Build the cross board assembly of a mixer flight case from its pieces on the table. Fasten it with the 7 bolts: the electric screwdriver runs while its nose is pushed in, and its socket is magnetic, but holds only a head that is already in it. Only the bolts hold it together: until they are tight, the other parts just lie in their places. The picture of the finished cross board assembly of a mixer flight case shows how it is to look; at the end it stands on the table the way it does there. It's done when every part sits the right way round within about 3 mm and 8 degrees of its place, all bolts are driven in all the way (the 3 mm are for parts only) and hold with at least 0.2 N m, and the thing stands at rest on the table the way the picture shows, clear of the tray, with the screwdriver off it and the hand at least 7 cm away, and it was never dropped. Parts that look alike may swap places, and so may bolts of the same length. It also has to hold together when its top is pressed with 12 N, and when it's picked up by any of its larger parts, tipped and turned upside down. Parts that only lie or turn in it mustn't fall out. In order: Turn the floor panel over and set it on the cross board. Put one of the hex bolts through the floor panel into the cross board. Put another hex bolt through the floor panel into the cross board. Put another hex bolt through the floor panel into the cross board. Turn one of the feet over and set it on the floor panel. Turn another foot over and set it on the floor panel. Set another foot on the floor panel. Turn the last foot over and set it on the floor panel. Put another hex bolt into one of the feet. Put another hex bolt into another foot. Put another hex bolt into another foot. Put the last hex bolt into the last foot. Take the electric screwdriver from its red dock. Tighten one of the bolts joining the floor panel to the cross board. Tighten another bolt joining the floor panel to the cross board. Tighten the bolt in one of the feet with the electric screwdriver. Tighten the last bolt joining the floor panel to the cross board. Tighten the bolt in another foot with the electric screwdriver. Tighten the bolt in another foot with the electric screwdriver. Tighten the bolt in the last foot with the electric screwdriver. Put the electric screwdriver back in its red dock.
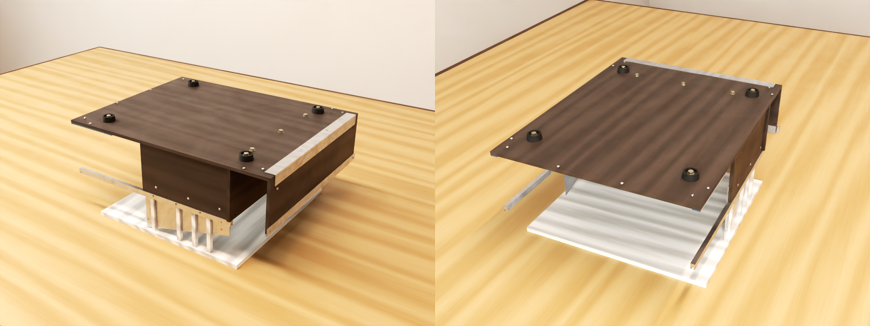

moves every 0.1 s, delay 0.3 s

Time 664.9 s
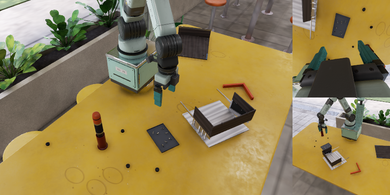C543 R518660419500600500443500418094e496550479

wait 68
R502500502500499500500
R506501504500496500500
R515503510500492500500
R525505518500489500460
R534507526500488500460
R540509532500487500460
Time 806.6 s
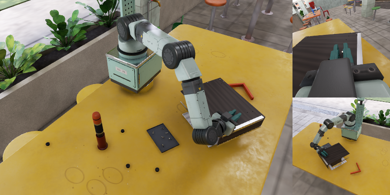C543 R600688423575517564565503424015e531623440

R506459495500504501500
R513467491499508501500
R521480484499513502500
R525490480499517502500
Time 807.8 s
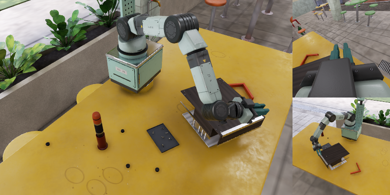C543 R617664405595523522521506402015e532599447

R503498476504519504500
R501500478505519505500
R499501481506518505500
R497502483507518504500
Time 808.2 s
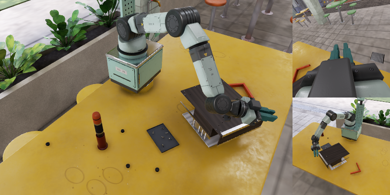C543 R620663396596527501497512401015e533595450

R494503483507518504500
R492503486507517505500
R490504488508517505500
R489505490508517505500
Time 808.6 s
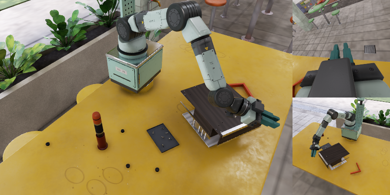C543 R620663388591535478470519406015e534591454

R487507492509517505500
R486508495509517505500
R485508498510516505500
R484509501510516506500
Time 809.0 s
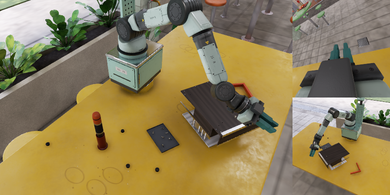C543 R616665382580545460445527421015e535587457

R482509503511516506500
R482509506511515506500
R481510508511515505500
R482510512512515505500
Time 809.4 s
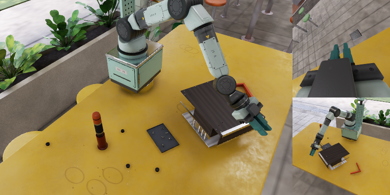C543 R609669381565557450426532441015e535583461

R481511515512515506500
R480510517513514506500
R482510521513513506500
R480510522513513506500
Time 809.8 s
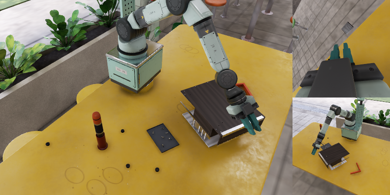C543 R601673385549570448413534464015e533579463

R481509526513513506500
R481508527514513506500
R482507530514512506500
R482506533515512506500
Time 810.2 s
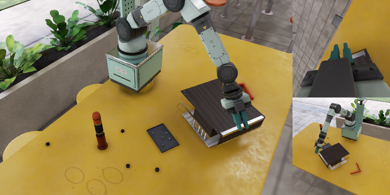C543 R593677394533583454406531487015e530576463

R483505536515512506500
R484504536515511506500
R484502539516511507500
R485501540516510507500
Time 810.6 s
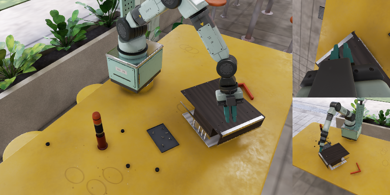C543 R585680407518593468403523510015e527572464

R487499542515510506500
R488498537513509505500
R491498528511506504500
R493498517507503503500
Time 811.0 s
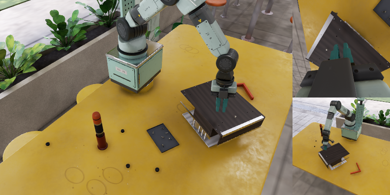C543 R580681421507599484404511526015e525570465

R493497506504499502500
R487498497501494500500
R475502489500489500500
R463507485500485500511
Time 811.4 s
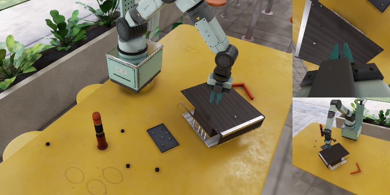C543 R575680433500600499407500536015e523568466

R456514483500484500500
R452520481500484500500
R453525481500485500500
R452528481500485501500
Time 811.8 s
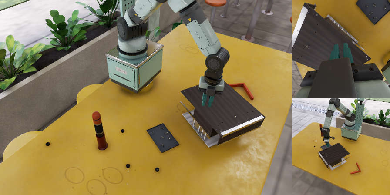C543 R563681429500600500402500520019e517566464

R453530482500486500500
R456531483500486500500
R457533484500487500500
R460536484500487500500
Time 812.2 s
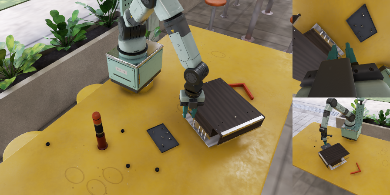C543 R544692421500600500400500498026e507569456

R464537485500488500500
R470536488500488501500
R479533492499490501500
R486529495499493500500
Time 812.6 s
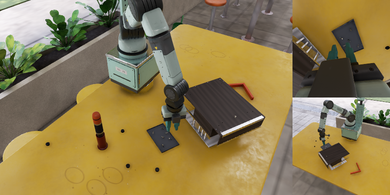C543 R527706414500600500402500479026e499576446

R493520497500496500500
R496511498500498500500
hold
R500501500
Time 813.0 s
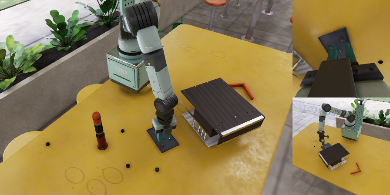C543 R518719411500600500406500467026e495586438

hold
hold
Re533495510
hold
hold
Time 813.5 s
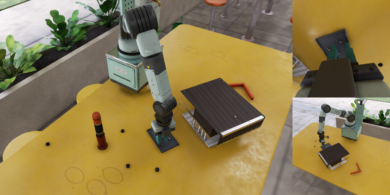C543 R518721410500600500406500465026e495589437

hold
hold
hold
hold
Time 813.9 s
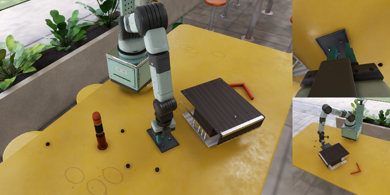C543 R518721410500600500406500465026e504588440

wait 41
R500501500500499500489
R500503500
R500505500500498500500
R500508500500497500500
R500510500500497500500
R500510500500498500500
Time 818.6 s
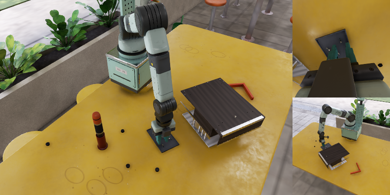C543 R518722410500600500406500465023e504588439

R500508500
R500504500500499500500
R500502500
hold
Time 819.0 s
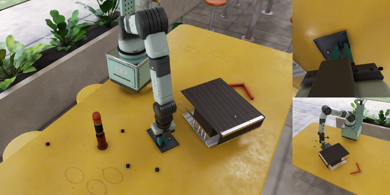C543 R518725410500600500408500461015e504591438

hold
hold
R500500500500500500485
hold
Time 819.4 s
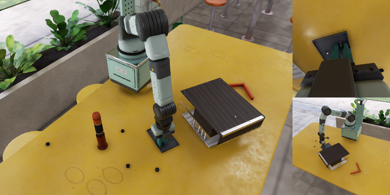C543 R518727410500600500408500460015e504592437

hold
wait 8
Re506499502
hold
hold
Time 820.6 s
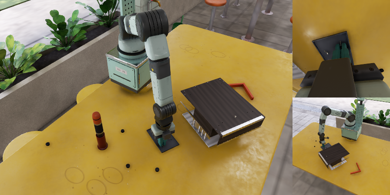C543 R518727410500600500408500460006e504592437

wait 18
R500499500
R500494500501501500500
R501487501502502501500
R503478501505505502500
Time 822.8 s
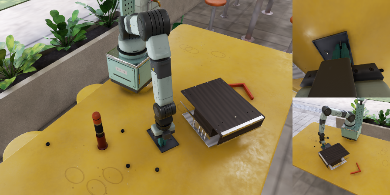C543 R518727410500600500408500460006e506592438

R507472502508508503500
R512469502512511503500
R516470503514513504500
R519472504515513503500
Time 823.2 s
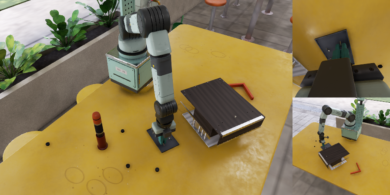C543 R518722411499600503407500464006e506589440

R522474504515513502500
R524476503515513501500
R525477503515513501500
R526478503515513500500
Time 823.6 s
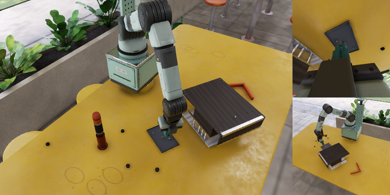C543 R524711412496598519402500478006e507586442

R527479504515513500500
R528480503515513499500
R528481503515513498500
R528482502514514497500
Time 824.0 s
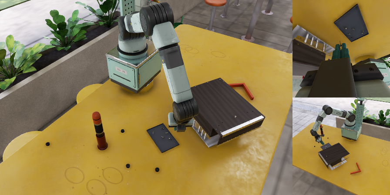C543 R535699413500591542400501499006e509589441

R528483502514513497500
R529483502514513496500
R529484502514514495500
R529485501514514494500
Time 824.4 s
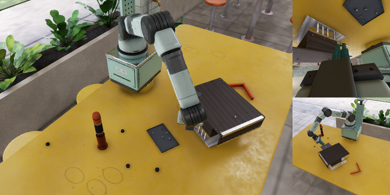C543 R547691415512580559402501519006e510595438

R529487501514513493500
R530488501514513493500
R529489500513513493500
R527491499512513492500
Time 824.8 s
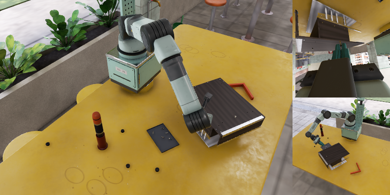C543 R559684415529566570407501537006e509601435

R527493499512514491500
R526496499512514491500
R523499499511513491500
R519504499510513490500
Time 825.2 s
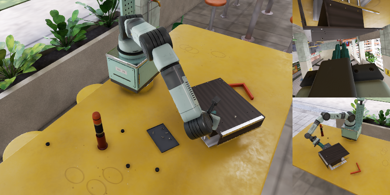C543 R571679416548548574415502553006e508608432

R516508499509512491500
R511514498507509493500
R507516498505506495500
R503514499502504497500
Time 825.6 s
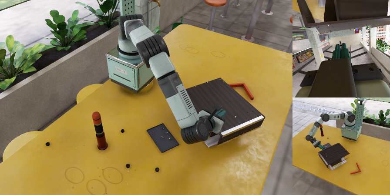C543 R580679415566529569427502569006e505614430

R501510500
R500505500
hold
hold
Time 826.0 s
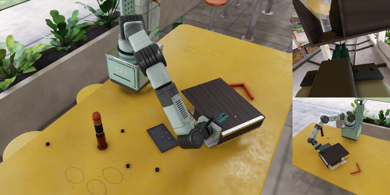C543 R584685415575518564435502576006e503622428

hold
Re506499502
hold
hold
hold
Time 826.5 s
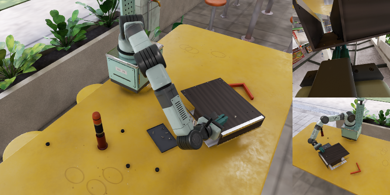C543 R584686415575518563435502576006e503623428

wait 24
R500500500501500500500
R500502500
R500503500501500501500
R500503500501500502500
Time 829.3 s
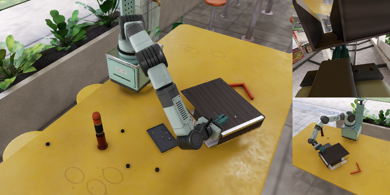C543 R584686415575518564435502576006e505622428

R500502500
R500502500
R500502500
R500502500
